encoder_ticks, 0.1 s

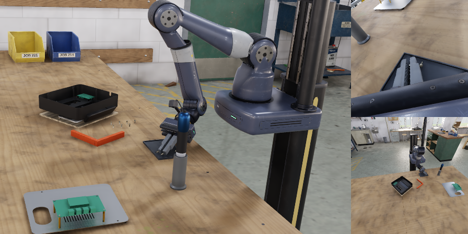R joints 6 77 121 142 76 -13, 432 95 18, 71 53 -47, 60 -80 0, 6. Torso joints 528. Base. Camera 1028 1464 664, -39 -86 -33, -92 39 8
2118,2925,3426,3661,2911,1905,6,528,0,0,2048

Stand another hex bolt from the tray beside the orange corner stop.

2120,2908,3438,3658,2906,1908,4,528,0,0,2048
